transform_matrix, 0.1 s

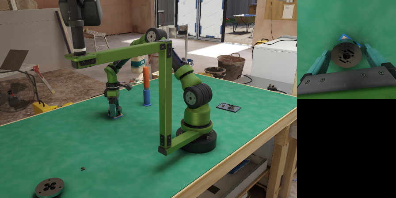R 476 79 30, 0 0 -100, -70 71 0, 94. Camera -605 806 596, 69 -62 -37, -67 -74 -3
matrix: -0.710 -0.704 -0.002 0.476 -0.704 0.710 0.000 0.079 0.001 0.001 -1.000 0.030; gripper: 0.094

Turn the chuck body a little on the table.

matrix: -0.710 -0.704 -0.002 0.475 -0.704 0.710 0.000 0.079 0.001 0.001 -1.000 0.030; gripper: 0.054
